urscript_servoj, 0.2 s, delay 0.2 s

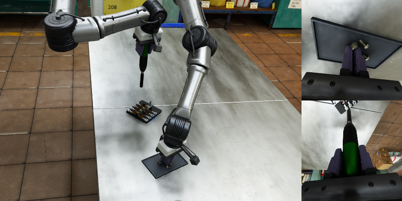R joints 80 9 -84 118 100 -98 90, 295 38 308, -26 -9 -96, 34 -94 0, 31. L joints 77 1 -137 40 -49 56 55, 610 89 19, -14 -7 -99, 46 -89 0, 4. Torso joints 394. Base. Camera 1389 -206 867, -79 21 -58, 20 98 9
servoj([1.4036, 0.1582, -1.4737, 2.0620, 1.7367, -1.7133, 1.5787]) # right
rq_move(170) # right
servoj([1.3391, 0.0218, -2.3899, 0.6947, -0.8580, 0.9712, 0.9528]) # left
rq_move(245) # left
set_torso([0.394])
set_base([0.000, 0.000, 0.0000])

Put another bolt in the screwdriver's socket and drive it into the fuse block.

servoj([1.4049, 0.1580, -1.4724, 2.0608, 1.7384, -1.7141, 1.5784]) # right
rq_move(255) # right
servoj([1.3509, 0.0258, -2.3923, 0.7112, -0.8573, 0.9714, 0.9594]) # left
rq_move(255) # left
